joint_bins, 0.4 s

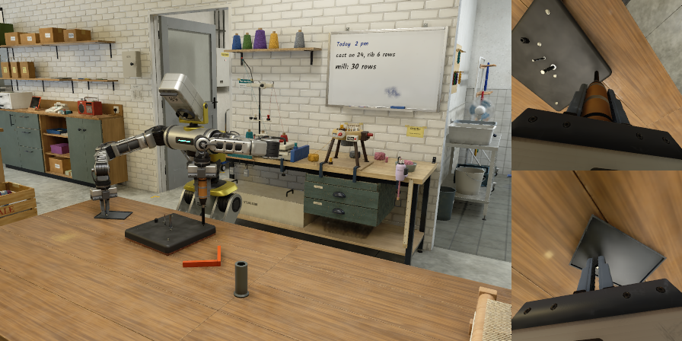R joints 68 45 -80 98 74 -87 -14, 451 -202 20, 1 0 -100, -92 39 -1, 8. L joints 101 75 -91 116 97 -97 76, 372 327 181, 0 -1 -100, -55 83 -1, 35. Torso joints 339. Base. Camera 1606 1366 666, -82 -52 -24, -54 84 0

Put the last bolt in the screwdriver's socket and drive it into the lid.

125 133 127 133 126 130 130 54 126 127 127 126 127 130 128 59 128 128 128 128
